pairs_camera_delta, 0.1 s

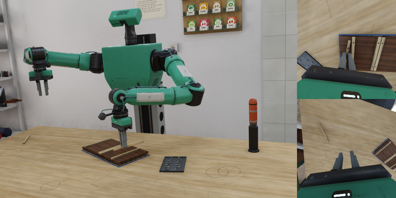R -556 -30 1688, 8 98 19, 100 -8 -2, 24. L -107 197 1379, 10 98 14, -50 -7 86, 5. Base. Camera 528, -8 -98 -19

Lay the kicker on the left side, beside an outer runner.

R: position x=+0 y=+0 z=+0 | L: position x=+11 y=+18 z=-14 rotation rx=+1.2 ry=-7.7 rz=-0.2 grip=-5 | base forward=+0 left=+0 turn_left=+0.0
